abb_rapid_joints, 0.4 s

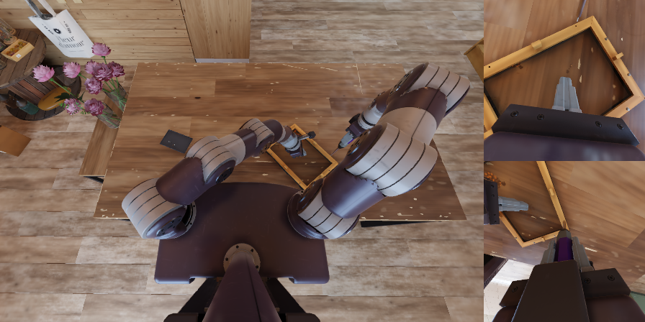R joints 39 26 49 69 1 35 -70, 385 -451 203, 0 1 -100, 50 -87 -1, 31. L joints -48 86 16 42 -108 -24 -107, 390 -306 42, 0 -58 -82, -100 0 0, 0. Torso joints 819. Base. Head 0 68. Camera -1 -4 910, 37 0 -93, 0 -100 0
T_ROB_R: MoveAbsJ [39.0,26.4,49.2,69.5,0.6,35.0,-69.6], vmax, fine, tool0;
T_ROB_R: g_MoveTo 31.4;
T_ROB_L: MoveAbsJ [-48.0,85.8,16.4,42.4,-107.8,-24.0,-107.2], vmax, fine, tool0;
T_ROB_L: g_MoveTo 0.0;
Set_torso [819.3];
Set_base [0.0,0.0,0.0];
Set_head [-0.1,67.9];

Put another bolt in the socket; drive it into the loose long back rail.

T_ROB_R: MoveAbsJ [39.2,27.9,49.7,68.8,0.5,33.6,-69.8], vmax, fine, tool0;
T_ROB_R: g_MoveTo 0.3;
T_ROB_L: MoveAbsJ [-48.0,86.2,16.2,42.3,-108.0,-23.9,-107.0], vmax, fine, tool0;
T_ROB_L: g_MoveTo 0.1;
